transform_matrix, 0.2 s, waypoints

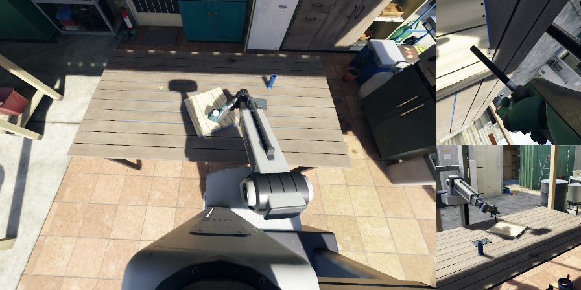R 479 256 159, 14 99 -8, -85 8 -52, 0, tips 35 64 102, 18 32 74, 5 29 74, -8 26 68, -19 27 70. Base. Camera 10 173 884, 36 1 -93, 3 -100 0
matrix: 0.506 -0.851 0.140 0.479 -0.142 0.078 0.987 0.256 -0.851 -0.519 -0.082 0.159; gripper: 0.000; thumb: 0.035 0.064 0.102; index: 0.018 0.032 0.074; middle: 0.005 0.029 0.074; ring: -0.008 0.026 0.068; little: -0.019 0.027 0.070
base: 0.000 0.000 0.000

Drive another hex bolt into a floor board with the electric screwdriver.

matrix: 0.617 -0.763 0.195 0.506 -0.189 0.097 0.977 0.214 -0.764 -0.639 -0.085 0.157; thumb: 0.034 0.065 0.102; index: 0.019 0.031 0.073; middle: 0.005 0.028 0.074; ring: -0.009 0.028 0.052; little: -0.017 0.026 0.049
